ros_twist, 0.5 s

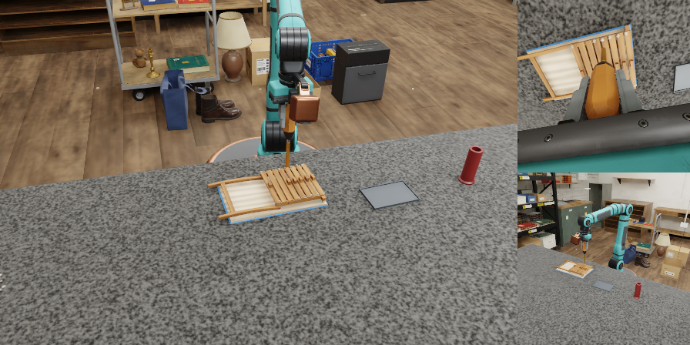R 456 -245 206, 0 0 -100, 27 96 0, 31. Base. Camera 1378 -929 855, -69 43 -58, 53 85 0

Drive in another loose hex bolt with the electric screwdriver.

twist: {linear: {x: -0.003, y: 0.000, z: -0.006}, angular: {x: 0.00, y: 0.00, z: 0.00}}
gripper: {position: 0.000}
cmd_vel: {linear: {x: 0.000, y: 0.000}, angular: {z: 0.000}}
